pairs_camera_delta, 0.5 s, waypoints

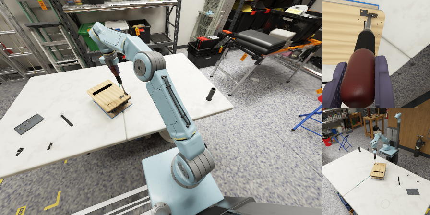R -267 -220 659, 8 63 77, 94 21 -27, 34. Base. Camera 672, 0 -62 -78

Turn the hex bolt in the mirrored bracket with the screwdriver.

position x=+0 y=+1 z=+1 rotation rx=+0.0 ry=+0.1 rz=+0.0 grip=-9 | base forward=+0 left=+0 turn_left=+0.0
